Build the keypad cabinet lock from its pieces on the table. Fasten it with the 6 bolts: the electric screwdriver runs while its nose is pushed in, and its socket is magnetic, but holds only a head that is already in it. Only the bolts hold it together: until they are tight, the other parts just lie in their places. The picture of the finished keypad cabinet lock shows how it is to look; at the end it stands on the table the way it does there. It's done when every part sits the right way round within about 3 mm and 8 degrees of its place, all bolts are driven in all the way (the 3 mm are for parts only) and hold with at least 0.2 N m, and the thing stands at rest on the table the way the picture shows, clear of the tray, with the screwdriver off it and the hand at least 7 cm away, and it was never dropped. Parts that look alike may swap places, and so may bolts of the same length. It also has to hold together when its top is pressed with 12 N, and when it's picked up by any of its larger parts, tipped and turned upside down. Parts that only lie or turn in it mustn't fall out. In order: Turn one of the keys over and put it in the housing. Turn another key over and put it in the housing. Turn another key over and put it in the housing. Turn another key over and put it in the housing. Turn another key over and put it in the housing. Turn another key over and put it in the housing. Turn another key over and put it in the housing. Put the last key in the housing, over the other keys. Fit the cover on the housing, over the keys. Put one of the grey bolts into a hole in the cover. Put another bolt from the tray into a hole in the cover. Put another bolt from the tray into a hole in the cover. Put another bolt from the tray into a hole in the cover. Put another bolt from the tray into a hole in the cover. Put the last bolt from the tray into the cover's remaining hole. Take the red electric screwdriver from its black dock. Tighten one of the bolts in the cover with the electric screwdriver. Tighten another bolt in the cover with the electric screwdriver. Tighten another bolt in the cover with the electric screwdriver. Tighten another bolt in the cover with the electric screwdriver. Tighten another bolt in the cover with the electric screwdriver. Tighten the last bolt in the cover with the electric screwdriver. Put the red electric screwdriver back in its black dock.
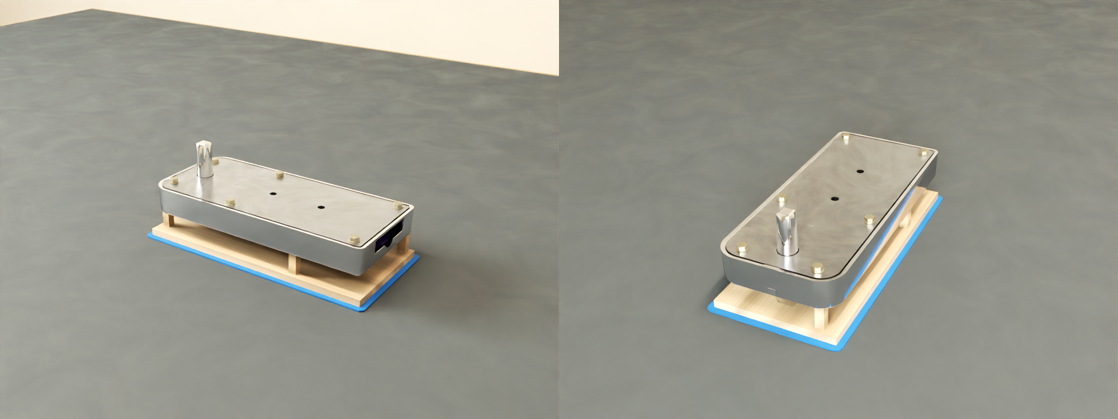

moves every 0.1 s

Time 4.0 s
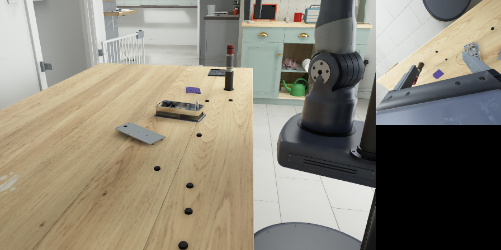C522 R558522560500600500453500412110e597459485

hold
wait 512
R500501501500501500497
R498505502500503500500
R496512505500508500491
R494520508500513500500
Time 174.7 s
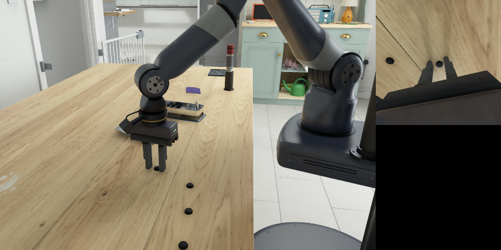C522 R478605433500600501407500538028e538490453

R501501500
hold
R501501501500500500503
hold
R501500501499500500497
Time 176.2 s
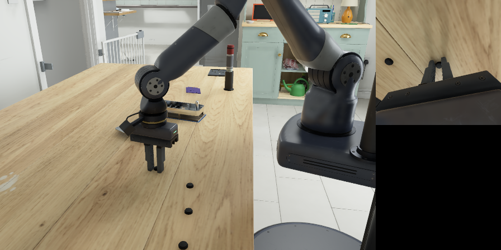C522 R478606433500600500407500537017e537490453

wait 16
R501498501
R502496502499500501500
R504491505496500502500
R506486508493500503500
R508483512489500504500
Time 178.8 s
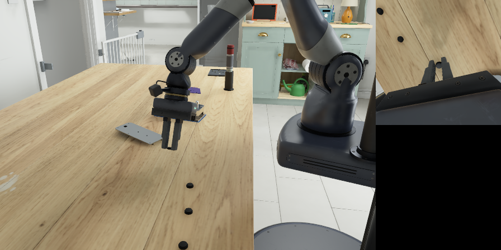C522 R487597446485592463407500537017e548477470

R517498524483500507500
R517498525482500507500
R517498525482499507500
R517498525482499507500
R517500523483500507500
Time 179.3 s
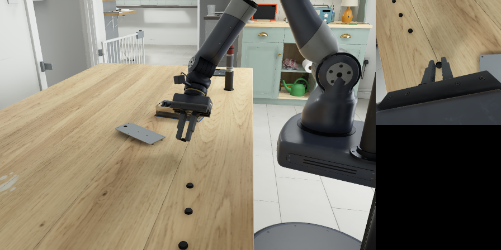C522 R496596459475572435407501537017e548477487

R517502522483500508500
R514505520484500507500
R511508516487500506500
R508510511491499504500
R506511508494499502500
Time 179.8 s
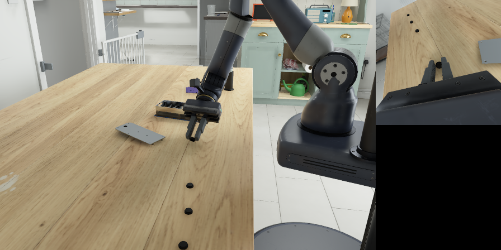C522 R502600468468551420407500537017e542487504

R504510507
R504507506
R504504507
R504502508
R503501508
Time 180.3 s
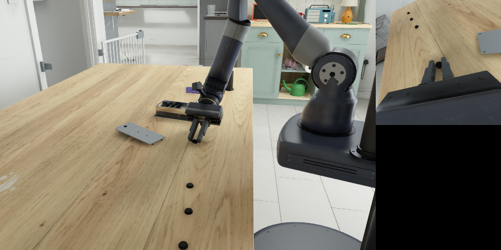C522 R504603472468550419407500537017e541491509

R504502508
R504503509
R504503508
R503503507
R503502507
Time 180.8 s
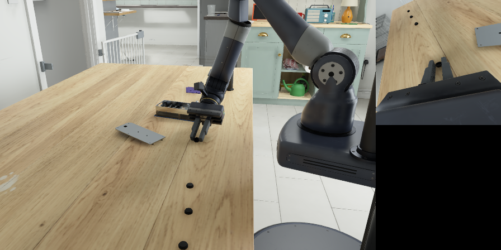C522 R505604476469550419407500536018e542493512

R502501505
R502500503500500500510
hold
R501500501
hold
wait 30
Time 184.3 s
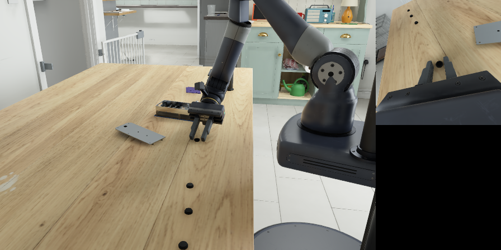C522 R506604477469550419407500536027e542493514

R501499500503500499500
R501498500506501498500
R501498500510500496500
R501498500514499494500
R501499501516499494500
